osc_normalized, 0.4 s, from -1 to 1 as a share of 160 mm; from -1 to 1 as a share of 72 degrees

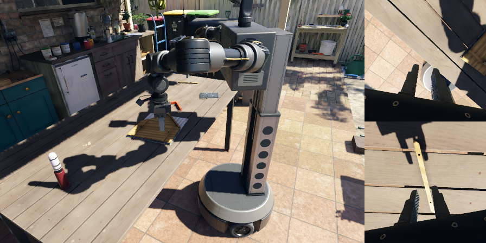R 311 -793 72, 0 0 -100, -24 -97 0, 25. L 468 328 239, 0 0 -100, 0 -100 0, 25. Base. Camera 375 1177 767, 0 -86 -51, -100 2 -4

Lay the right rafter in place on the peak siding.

[-0.008, -0.014, -0.061, 0.000, 0.000, -0.004, 0.54, 0.000, 0.000, 0.000, 0.000, 0.000, 0.000, 0.54, 0.000, 0.000, 0.000]
